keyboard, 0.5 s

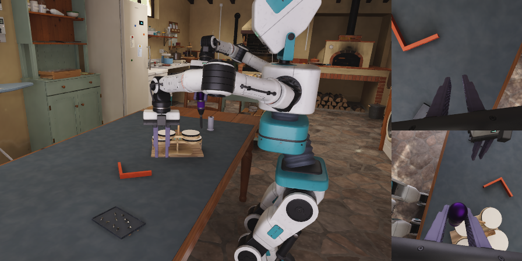R 30 232 1254, -11 91 -39, -96 0 27, 35. L -114 404 1003, 0 100 0, 99 0 10, 27. Base. Camera 1311, 1 29 96, 100 -4 0

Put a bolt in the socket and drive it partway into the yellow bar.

R> a14 f40 s91 k10 q7 j2 x10
